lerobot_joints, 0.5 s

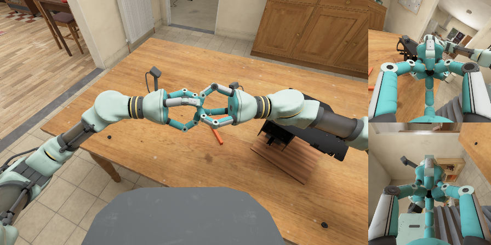R joints 60 55 -73 116 -29 36 -69, 419 -38 295, 0 100 0, -49 0 -87, 10, tips 0 -14 131, 10 7 130, -11 6 130. L joints 42 33 -47 117 -81 44 -87, 420 -50 297, 0 -100 0, -50 0 87, 22, tips 0 19 132, 16 -10 132, -17 -10 132. Torso joints 352. Base. Camera 102 -2 622, 63 -1 -77, -1 -100 0
{"right_j1.pos": 59.8, "right_j2.pos": 54.7, "right_j3.pos": -72.8, "right_j4.pos": 116.4, "right_j5.pos": -28.6, "right_j6.pos": 35.5, "right_j7.pos": -68.6, "right_grip.pos": 7, "right_thumb_x.pos": 0.0, "right_thumb_y.pos": -13.9, "right_thumb_z.pos": 131.2, "right_index_x.pos": 10.5, "right_index_y.pos": 6.5, "right_index_z.pos": 129.9, "right_middle_x.pos": -10.9, "right_middle_y.pos": 6.3, "right_middle_z.pos": 129.9, "left_j1.pos": 42.1, "left_j2.pos": 33.3, "left_j3.pos": -46.7, "left_j4.pos": 116.9, "left_j5.pos": -80.9, "left_j6.pos": 43.9, "left_j7.pos": -87.5, "left_grip.pos": 16, "left_thumb_x.pos": 0.0, "left_thumb_y.pos": 18.8, "left_thumb_z.pos": 131.7, "left_index_x.pos": 15.7, "left_index_y.pos": -9.7, "left_index_z.pos": 131.8, "left_middle_x.pos": -17.3, "left_middle_y.pos": -10.4, "left_middle_z.pos": 132.0, "t1.pos": 352.2, "forward.pos": 0.0, "left.pos": 0.0, "turn_left.pos": 0.0}

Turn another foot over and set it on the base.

{"right_j1.pos": 59.9, "right_j2.pos": 54.7, "right_j3.pos": -72.9, "right_j4.pos": 116.4, "right_j5.pos": -28.6, "right_j6.pos": 35.5, "right_j7.pos": -68.5, "right_grip.pos": 0, "right_thumb_x.pos": 0.0, "right_thumb_y.pos": -11.0, "right_thumb_z.pos": 129.5, "right_index_x.pos": 7.5, "right_index_y.pos": 4.1, "right_index_z.pos": 128.3, "right_middle_x.pos": -7.7, "right_middle_y.pos": 4.4, "right_middle_z.pos": 128.3, "left_j1.pos": 42.1, "left_j2.pos": 33.4, "left_j3.pos": -46.7, "left_j4.pos": 116.9, "left_j5.pos": -80.9, "left_j6.pos": 43.9, "left_j7.pos": -87.5, "left_grip.pos": 16, "left_thumb_x.pos": 0.0, "left_thumb_y.pos": 19.8, "left_thumb_z.pos": 132.2, "left_index_x.pos": 16.5, "left_index_y.pos": -9.6, "left_index_z.pos": 132.8, "left_middle_x.pos": -17.0, "left_middle_y.pos": -10.4, "left_middle_z.pos": 131.9, "t1.pos": 352.2, "forward.pos": 0.0, "left.pos": 0.0, "turn_left.pos": 0.0}
